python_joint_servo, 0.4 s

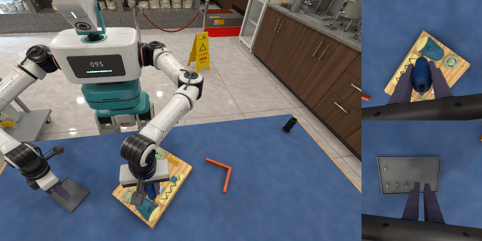R joints 65 41 -76 96 -113 83 -83, 505 -188 55, 13 5 -99, 68 72 13, 9. L joints 93 24 -89 61 -88 93 39, 592 181 195, 0 0 -100, 2 -100 0, 32. Torso joints 354. Base. Camera 801 238 768, -67 12 -73, 15 99 2
right.servo_j([1.137, 0.715, -1.319, 1.682, -1.968, 1.444, -1.446])
right.gripper.move(0.009)
left.servo_j([1.630, 0.412, -1.559, 1.064, -1.541, 1.624, 0.672])
left.gripper.move(0.032)
torso.move(0.354)
base.move(0.000, 0.000, 0.000)

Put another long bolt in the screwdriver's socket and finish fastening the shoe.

right.servo_j([1.177, 0.643, -1.405, 1.592, -2.064, 1.513, -1.533])
right.gripper.move(0.010)
left.servo_j([1.631, 0.412, -1.558, 1.063, -1.540, 1.626, 0.671])
left.gripper.move(0.023)
